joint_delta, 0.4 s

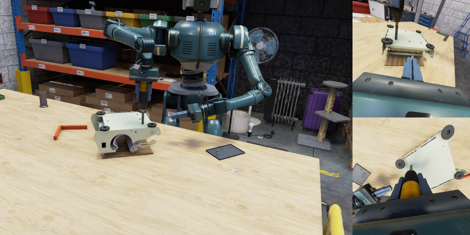R joints 102 40 -106 80 -80 84 38, 543 -246 238, 0 -1 -100, -1 -100 1, 35. L joints 43 19 -67 81 -61 32 -77, 464 -118 135, 8 -97 -22, -100 -8 0, 2. Torso joints 414. Base. Camera 1680 -133 579, -94 2 -35, 0 100 6

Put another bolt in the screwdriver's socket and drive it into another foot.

R521503511515509521513465 L500501500502500499500499 B500500500
